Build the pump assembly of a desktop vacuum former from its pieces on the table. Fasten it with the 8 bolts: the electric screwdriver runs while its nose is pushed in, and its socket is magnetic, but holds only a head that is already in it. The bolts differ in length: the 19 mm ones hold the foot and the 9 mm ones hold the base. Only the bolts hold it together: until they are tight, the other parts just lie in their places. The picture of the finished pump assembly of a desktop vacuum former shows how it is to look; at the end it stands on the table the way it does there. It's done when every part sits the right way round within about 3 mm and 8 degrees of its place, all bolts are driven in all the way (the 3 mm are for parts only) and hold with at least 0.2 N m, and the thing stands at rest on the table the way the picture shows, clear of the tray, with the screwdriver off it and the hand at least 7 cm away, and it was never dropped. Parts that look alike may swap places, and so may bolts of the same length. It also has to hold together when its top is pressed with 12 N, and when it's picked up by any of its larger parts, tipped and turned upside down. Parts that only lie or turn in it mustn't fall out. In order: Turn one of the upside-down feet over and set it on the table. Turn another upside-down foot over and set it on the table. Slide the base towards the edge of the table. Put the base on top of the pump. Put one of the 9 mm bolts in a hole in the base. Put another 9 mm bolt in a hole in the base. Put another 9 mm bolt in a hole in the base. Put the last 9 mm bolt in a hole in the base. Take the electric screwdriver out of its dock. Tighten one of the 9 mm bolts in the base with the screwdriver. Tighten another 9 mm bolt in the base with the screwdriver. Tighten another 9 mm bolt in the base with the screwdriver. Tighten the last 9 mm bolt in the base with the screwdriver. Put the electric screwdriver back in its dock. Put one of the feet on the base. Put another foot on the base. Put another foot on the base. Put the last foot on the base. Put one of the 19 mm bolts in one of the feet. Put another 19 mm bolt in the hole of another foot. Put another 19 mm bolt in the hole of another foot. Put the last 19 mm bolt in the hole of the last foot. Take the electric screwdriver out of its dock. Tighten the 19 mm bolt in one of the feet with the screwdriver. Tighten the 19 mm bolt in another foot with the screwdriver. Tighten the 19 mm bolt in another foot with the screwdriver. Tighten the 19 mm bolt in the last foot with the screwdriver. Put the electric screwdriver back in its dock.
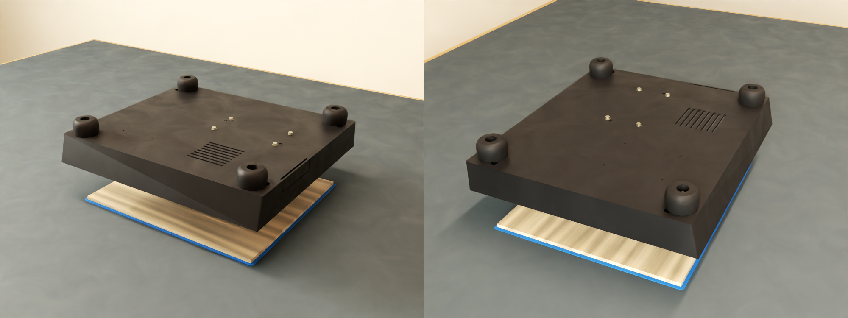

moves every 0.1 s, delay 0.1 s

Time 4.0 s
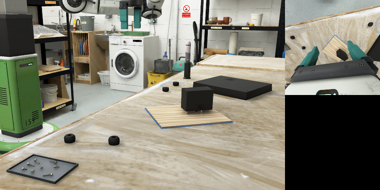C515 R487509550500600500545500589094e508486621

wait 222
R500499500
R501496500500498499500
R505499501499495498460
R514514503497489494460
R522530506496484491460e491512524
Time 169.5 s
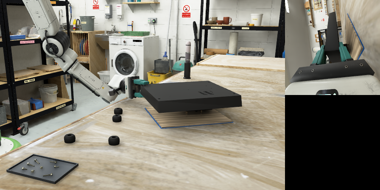C515 R503569542558491419505600493043e406525566

R499498503
R498499502
hold
R498498498
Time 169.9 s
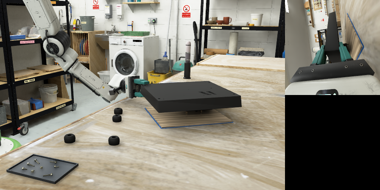C515 R503570543558492419504600493043e406525567

R498498497
R499498497
hold
R500498498
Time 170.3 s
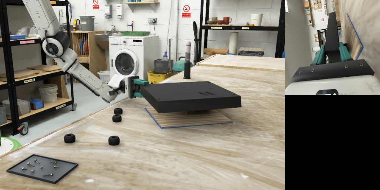C515 R503570542559492420504600493043e405525566

hold
R500498500
hold
hold
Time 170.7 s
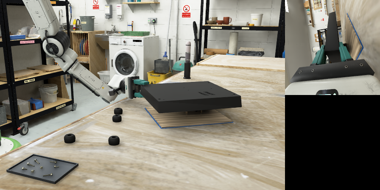C515 R503570542559492419504600493043e406525566

R499498500499500499500
R499498499
hold
R499499498
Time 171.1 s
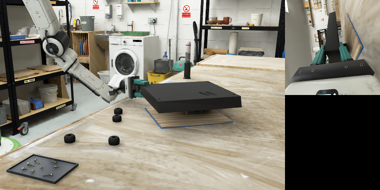C515 R503570542559492420504600493043e406525566

hold
hold
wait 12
R499499500501501501521
hold
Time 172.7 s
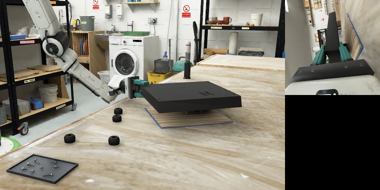C515 R503570542559492420504600493043e405525566

hold
hold
hold
R500500500
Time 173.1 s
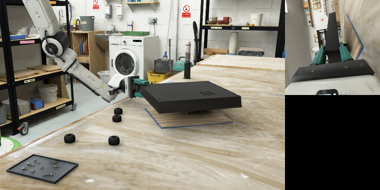C515 R503570542558493419504600494049e405525566

hold
hold
hold
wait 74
R497500504
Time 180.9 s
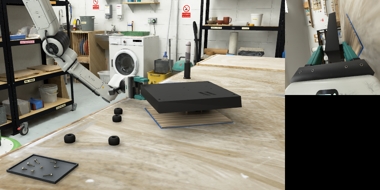C515 R503570542558493419504600494064e405525566

R493500510
R486500521e492497509
R479499530500500501460
R472498525500505507460
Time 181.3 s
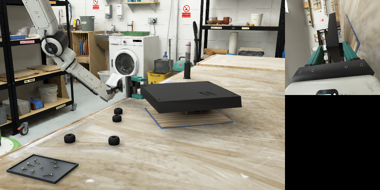C515 R497570550559493419503600494064e402524569

R468497510501512515460
R471497486504517521500e478494520
R477497464506519524460
R482497449508518523464
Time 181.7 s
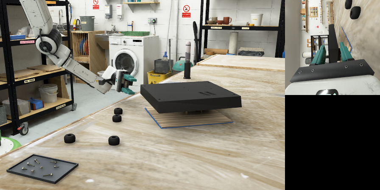C515 R487569549544508410480598499042e395523575

R485498446509516521500e497493513
R485499447510514519500
R486501447511513518500
R487500446513512516500
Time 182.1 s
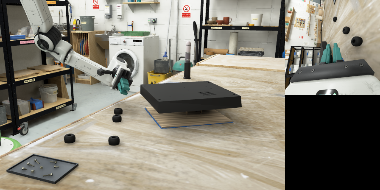C515 R480568527518530406453586519010e393520580

R487499446514511515500e525489512
R487499447515509514500
R488499448515509512500
R488499448516508510500
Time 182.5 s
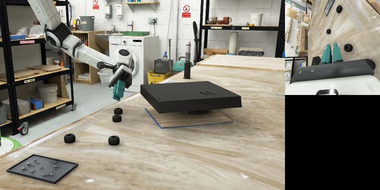C515 R475568504495550414441568543010e403516584

R486499449517507509500e549485496
R484499448518506508500
R482500448519505506500
R482500448519504504500
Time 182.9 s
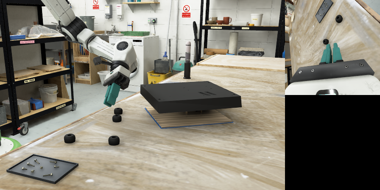C515 R469568482479568430439547564010e423511582

R483499449519504503500
R482500450519503501500e553482452
R481501450520503499500
R481501450520502496500
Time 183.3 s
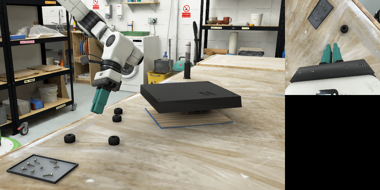C515 R461569458473586457443522579010e450502560

R479501451519501494500
R478500451519500492500e525480424
R477500451519499490500
R477501454517497487500
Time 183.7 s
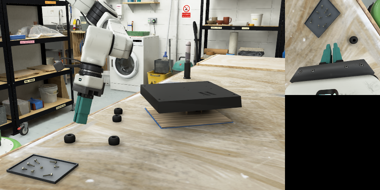C515 R453569439481596480444507583010e460496537

R477502460515495486500e495483425
R484503472511495489500
R492505485506495493500
R498504496502497496500
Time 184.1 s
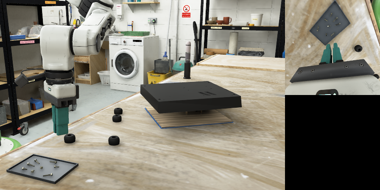C515 R445571424499600499439500579010e458489504

hold
hold
R500500500500500500500
hold
hold
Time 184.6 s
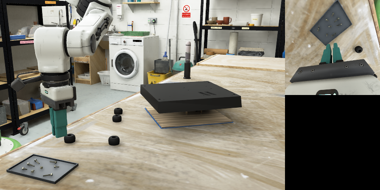C515 R445571424500600499438501579010e458489503

hold
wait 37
R500495500500501500500
R500492500501503500500
R502497497502511498500
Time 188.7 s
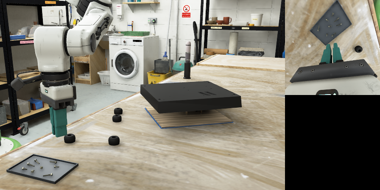C515 R445570424500600500440500580010e458489503

R504507492503519496500
R504516486502522497500
R502522482501521498500e487500476
R500520487500515499500
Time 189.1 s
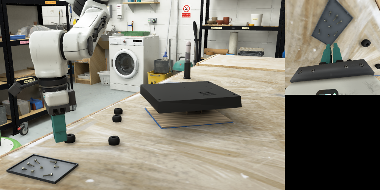C515 R447576419505600502465499594010e455488495

R499514494499508500500
R500507499499503500500
hold
hold
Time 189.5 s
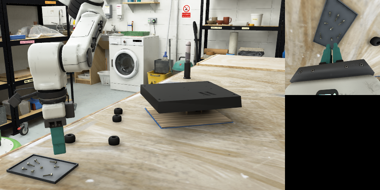C515 R446580418505600501472500596010e453489493

hold
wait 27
R496503499
R492507497
R488512496
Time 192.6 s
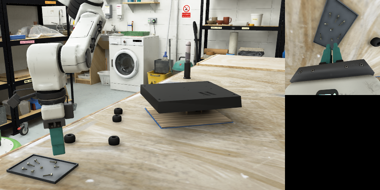C515 R446580417505600501472500596010e453489493

R486516496500501500500
R488515497
R494510498
R498506500
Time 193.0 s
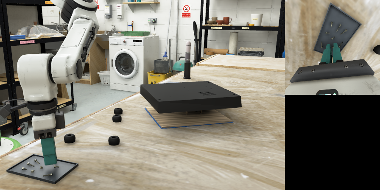C515 R441586416505600501473500596010e448492489

R499506500
R500506500
R500505500
R500503501
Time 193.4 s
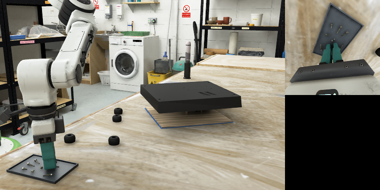C515 R440589416505600501473500596010e446494489

hold
hold
R500500500500500500490
hold
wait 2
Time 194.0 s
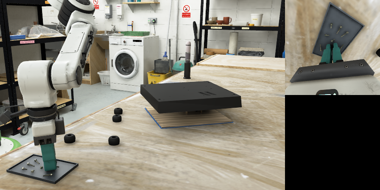C515 R440590416505600501473500596009e446494489

hold
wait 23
R499499500
R499493500e504494499
R500486500
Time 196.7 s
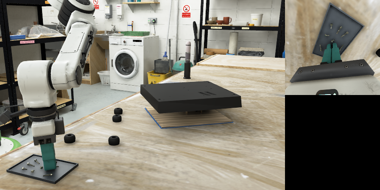C515 R440589416505600501473500596006e446494489

R504474505500504500500
R509464512500509501500
R520460522500516502500
R528463531501522504500e534480539
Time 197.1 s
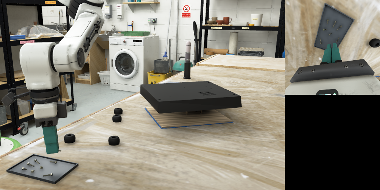C515 R443577419505600500481501598006e453489493

R533468538501527506500
R535472541501529507500
R537476541502529507500e521482541
R539479541503530507500
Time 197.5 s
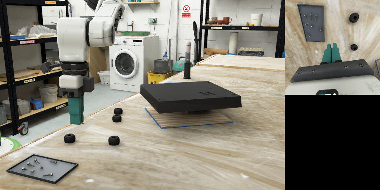C515 R457564435497600500520500598006e465482511

R541482541504530508500
R542484541504529508500e511484524
R542486539505529507500
R543487539506530507500
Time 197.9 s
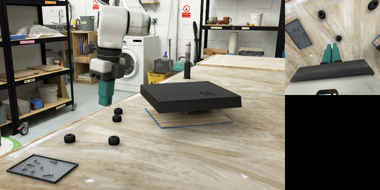C515 R476556454487599510563500578006e472473526

R544488539508531507500
R545487539508531506500e507480498
R546488537509531504500
R548489537510532504500
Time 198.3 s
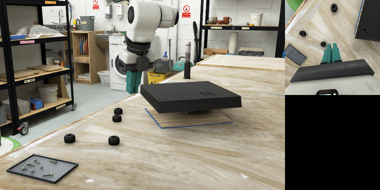C515 R493552468486596525588500548006e474468527

R548490536512532503500
R548491535513532502500
R548494534513532500500
R548497533513533498500e502488493
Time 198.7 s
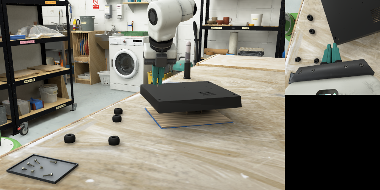C515 R515548485501588547600500498006e476461522

R546498532513533497500
R546499531514533495500
R547501531514533493500
R547502529513533492500
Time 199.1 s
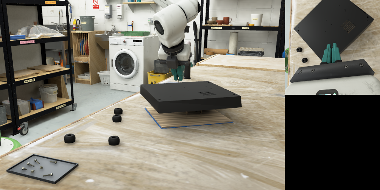C515 R535548499530577556588500453006e477458522

R546502529512533490500
R546503529511534488500e503497527
R546505528510534486500e501505535
R545508527509534485500e497515541
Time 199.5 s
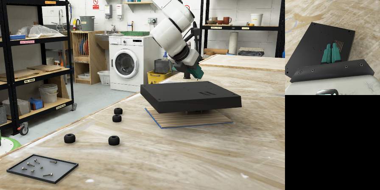C515 R555549512566560545557500418006e477458533

R538510522507531485500e494522540
R530511517505526486500e491525534
R518514509503517489500e490527521
R509514504501508493500
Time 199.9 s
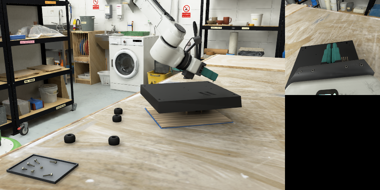C515 R568553520588542523525501403006e474467546

R502509499500503496500
R500504498
hold
hold
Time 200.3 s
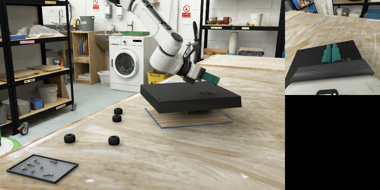C515 R569556520590539521523500403006e473471545

hold
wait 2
R499500502
R499500506
R498502512
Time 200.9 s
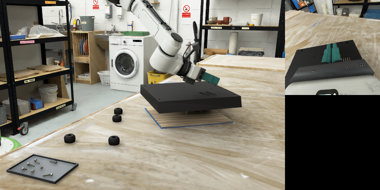C515 R569556520590539521522500403006e473471546

R496504518
R496506520
R497507516
R498508510
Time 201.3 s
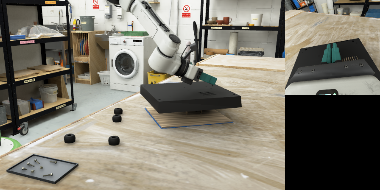C515 R567558528590539521522500403006e472471551

R499507504
R500504501
R500503500
hold
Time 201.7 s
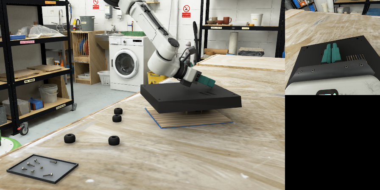C515 R567560529590539521522500403006e471473550

R499501500
R498501499
R499501498
R500500497
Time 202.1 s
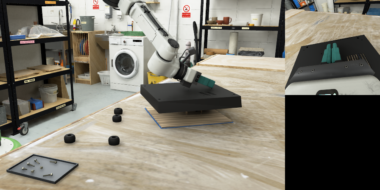C515 R567561529590539521523500403006e471474550

hold
R501499499
R501499500
R500500501
R499500501
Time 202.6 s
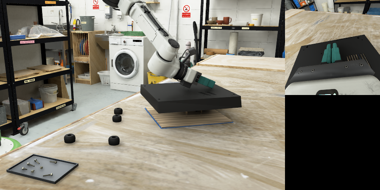C515 R567561529590539521523500403006e471474550

hold
R498499500
R498499499
R499500499
R500500499
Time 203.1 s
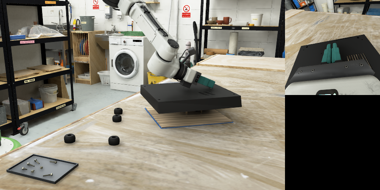C515 R567561529590539521522500403006e471474551

hold
R500499500
hold
R499500500
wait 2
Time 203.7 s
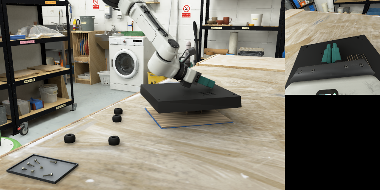C515 R567561529590539521522500403006e471474550

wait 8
R499498499
R499497500
hold
R499499501
